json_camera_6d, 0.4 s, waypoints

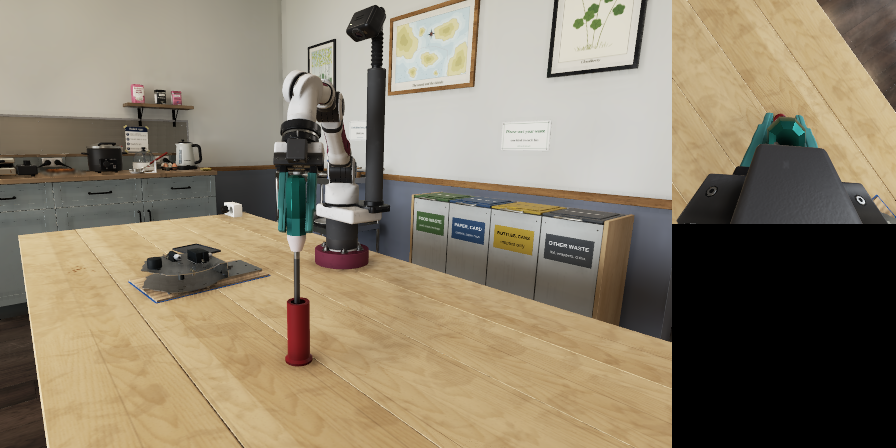R -65 2 694, -3 97 -22, -100 -2 5, 32. Camera 377, 1 -98 -19
{"arm": {"position": [-0.065, 0.002, 0.694], "rotation": [-0.042, -0.226, -0.973, -0.999, -0.021, 0.048], "gripper": 0.032}}

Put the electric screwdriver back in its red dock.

{"arm": {"position": [-0.064, 0.059, 0.704], "rotation": [-0.042, -0.225, -0.973, -0.999, -0.021, 0.048], "gripper": 0.000}}
